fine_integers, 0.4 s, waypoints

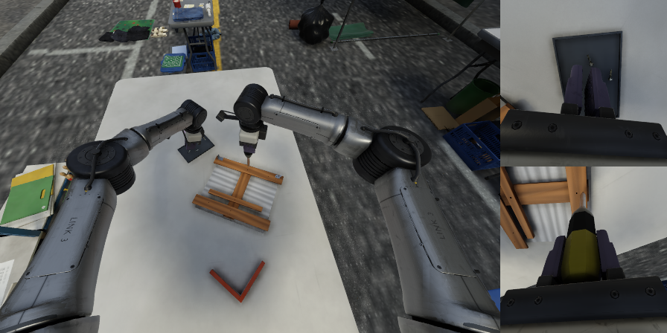R 560 -3 192, -1 0 -100, 98 -22 -1, 32. L 652 264 59, -16 34 -93, 90 44 0, 8. Base. Head 0 62. Camera 224 0 664, 47 0 -88, 0 -100 0
55989,-301,19229,-24444,-19639,28,3215,65208,26377,5869,-14857,-23738,-2899,812,0,0,0,-9,10826

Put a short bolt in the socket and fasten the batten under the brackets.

55974,-304,18838,-24442,-19634,20,15,65231,26377,5880,-14857,-23741,-2900,906,0,-6,1,-37,10817
